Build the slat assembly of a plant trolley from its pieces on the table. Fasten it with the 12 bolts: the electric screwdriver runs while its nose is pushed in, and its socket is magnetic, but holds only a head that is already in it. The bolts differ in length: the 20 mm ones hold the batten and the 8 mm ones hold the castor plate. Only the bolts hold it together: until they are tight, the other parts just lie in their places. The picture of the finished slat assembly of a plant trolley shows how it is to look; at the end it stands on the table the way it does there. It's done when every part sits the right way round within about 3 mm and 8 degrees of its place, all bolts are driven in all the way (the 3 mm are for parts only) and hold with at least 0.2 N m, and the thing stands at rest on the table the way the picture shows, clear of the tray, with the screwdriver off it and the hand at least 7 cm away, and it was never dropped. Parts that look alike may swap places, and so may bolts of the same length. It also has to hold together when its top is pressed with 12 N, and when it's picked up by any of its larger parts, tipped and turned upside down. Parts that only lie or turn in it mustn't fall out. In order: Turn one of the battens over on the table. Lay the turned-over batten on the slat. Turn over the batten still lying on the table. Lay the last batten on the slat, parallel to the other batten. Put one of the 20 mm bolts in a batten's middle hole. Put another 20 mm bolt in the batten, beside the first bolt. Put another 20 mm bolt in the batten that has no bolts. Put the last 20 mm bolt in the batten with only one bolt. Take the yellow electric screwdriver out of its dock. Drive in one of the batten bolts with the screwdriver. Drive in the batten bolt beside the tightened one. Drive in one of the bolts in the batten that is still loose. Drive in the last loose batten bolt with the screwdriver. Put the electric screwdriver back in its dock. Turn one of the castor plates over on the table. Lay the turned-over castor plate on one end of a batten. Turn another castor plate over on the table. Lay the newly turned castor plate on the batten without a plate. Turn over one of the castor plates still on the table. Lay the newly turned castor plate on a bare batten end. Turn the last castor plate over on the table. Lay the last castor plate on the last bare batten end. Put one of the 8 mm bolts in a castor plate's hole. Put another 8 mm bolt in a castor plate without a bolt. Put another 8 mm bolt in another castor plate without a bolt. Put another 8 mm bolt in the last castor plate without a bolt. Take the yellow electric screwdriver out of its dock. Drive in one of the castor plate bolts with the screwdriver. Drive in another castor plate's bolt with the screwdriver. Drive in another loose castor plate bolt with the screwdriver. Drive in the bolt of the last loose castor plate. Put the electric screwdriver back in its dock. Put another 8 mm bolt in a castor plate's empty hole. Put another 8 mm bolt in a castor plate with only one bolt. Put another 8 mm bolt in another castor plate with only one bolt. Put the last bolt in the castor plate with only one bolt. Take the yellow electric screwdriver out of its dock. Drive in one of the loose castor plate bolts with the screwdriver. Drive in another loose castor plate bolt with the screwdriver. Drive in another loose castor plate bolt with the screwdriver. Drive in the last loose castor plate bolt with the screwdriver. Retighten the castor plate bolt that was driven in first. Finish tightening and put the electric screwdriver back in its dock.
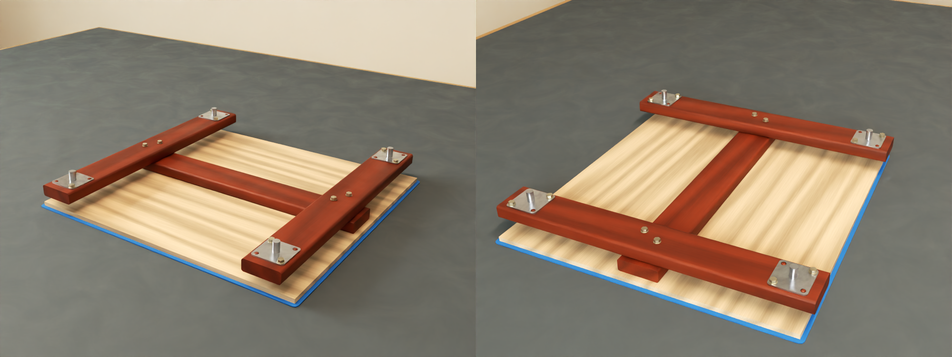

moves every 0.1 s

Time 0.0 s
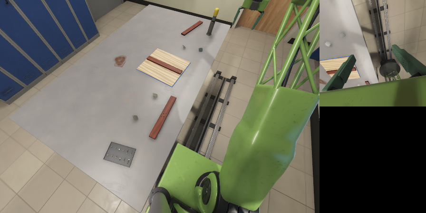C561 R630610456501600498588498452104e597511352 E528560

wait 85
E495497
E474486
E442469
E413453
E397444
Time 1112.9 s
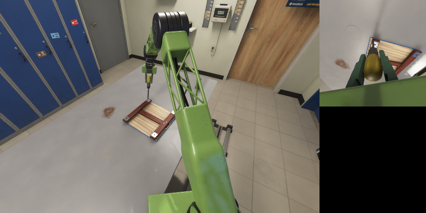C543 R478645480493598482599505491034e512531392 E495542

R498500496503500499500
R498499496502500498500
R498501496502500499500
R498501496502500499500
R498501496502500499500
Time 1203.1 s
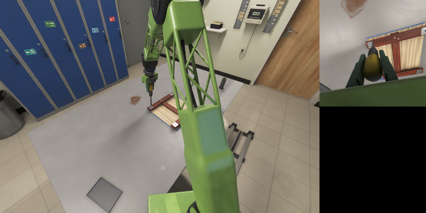C543 R483644449498600504571499570034e513505366 E495542

R499503500
hold
R500503500
R500503500
hold
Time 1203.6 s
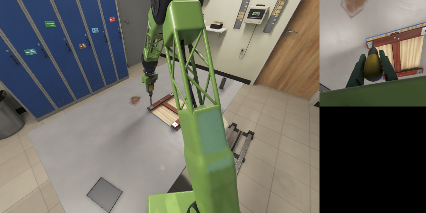C543 R483645449498600504571499570034e513506367 E495542

R500504500
hold
hold
hold
hold
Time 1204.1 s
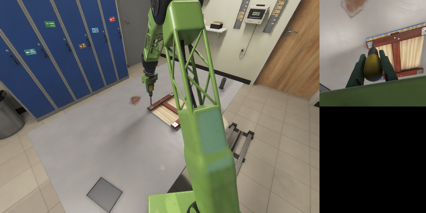C543 R483645449498600504571499570034e513506367 E495542

R500504500
hold
hold
hold
hold
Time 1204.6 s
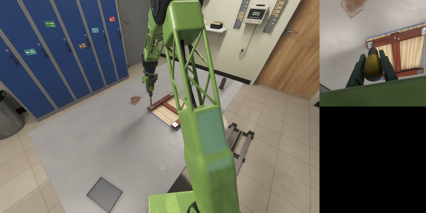C543 R483645449498600504571499570034e513506367 E495542

hold
hold
R499504500
hold
hold
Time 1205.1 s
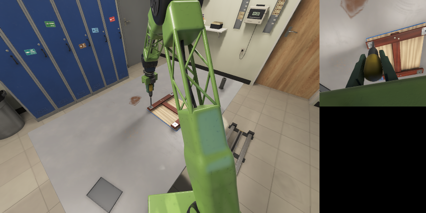C543 R483645449499600504572498570034e513506367 E495542

R500504500
hold
hold
hold
hold
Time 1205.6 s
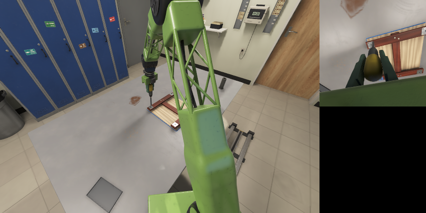C543 R483645449498600504571499570034e513506367 E495542

hold
hold
hold
hold
hold
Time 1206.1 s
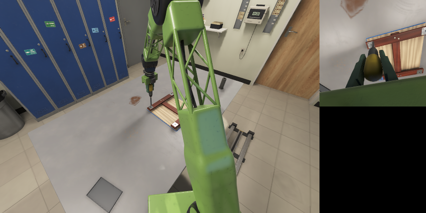C543 R483645449498600504571499570034e513506367 E495542

hold
hold
hold
hold
hold
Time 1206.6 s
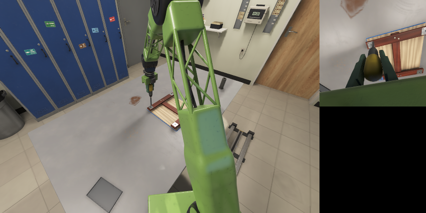C543 R483645449498600504571499570034e513506367 E495542

hold
hold
hold
hold
hold
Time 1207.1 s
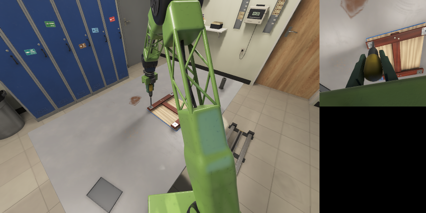C543 R483645449498600504571499570034e513506367 E495542

hold
hold
hold
R500503500
hold
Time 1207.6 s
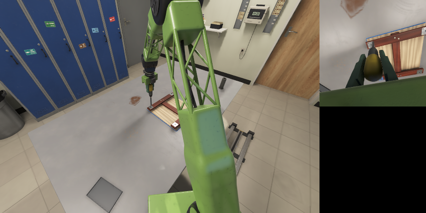C543 R483645449498600504571499570034e513506367 E495542

hold
hold
hold
hold
R500504500
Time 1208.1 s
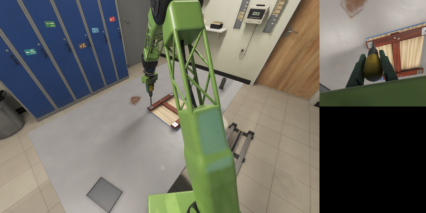C543 R483645449498600504571499570034e513506367 E495542

hold
R500505500
hold
hold
hold
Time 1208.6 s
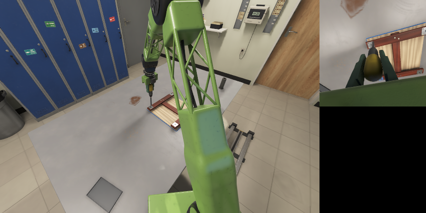C543 R483645449498600504571499570034e513506367 E495542

hold
hold
hold
R500505501
hold
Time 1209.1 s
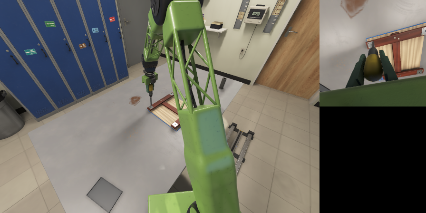C543 R483645449498600504571499570034e513506367 E495542

R500505502
R499505501
hold
R498505500
R498505499
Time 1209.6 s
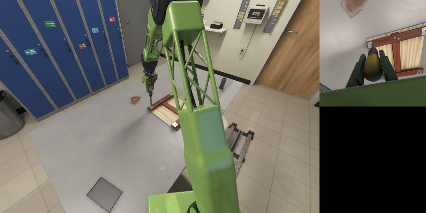C543 R483645450499600503572499570034e512506367 E495542

hold
R500505499
R500505499
R500504498
R501505499
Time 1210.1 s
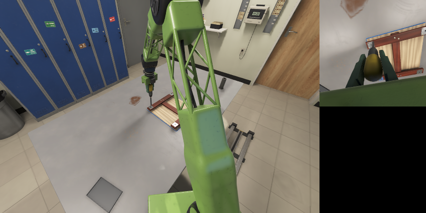C543 R483645449499600505572498570034e513505366 E495542

hold
R501505500
R501505501
hold
R500505501
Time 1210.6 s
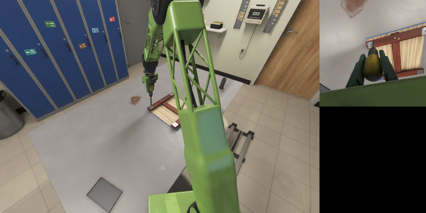C543 R483645449498600504572499570034e513506367 E495542

hold
R499505500
hold
R499504500
hold
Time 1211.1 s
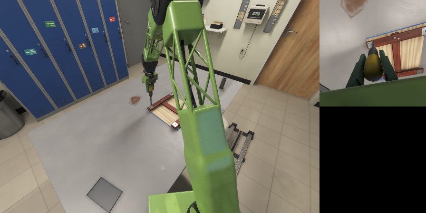C543 R483645449498600504571499570034e513506367 E495542

R500505500
hold
hold
hold
hold
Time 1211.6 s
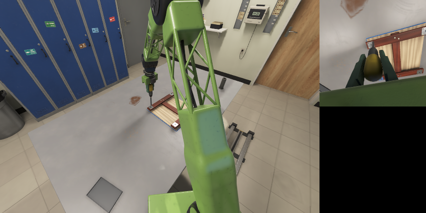C543 R483645449498600504571499570034e513506367 E495542

hold
hold
hold
hold
R500504500
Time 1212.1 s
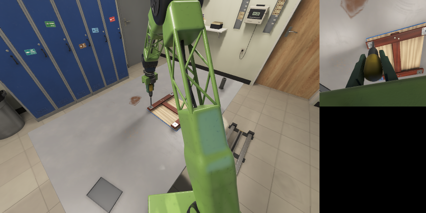C543 R483645449498600504571499570034e513506367 E495542

hold
hold
R500505500
hold
hold
